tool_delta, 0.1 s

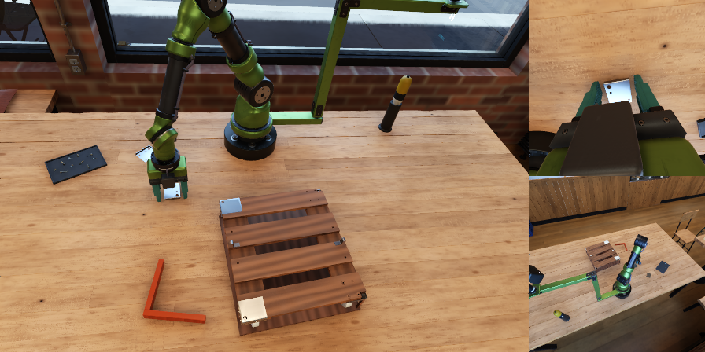R -193 766 603, -1 100 0, -97 -1 -22, 60. Camera 778, 6 74 67, 100 -8 0

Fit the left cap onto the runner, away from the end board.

R493499499500500500500
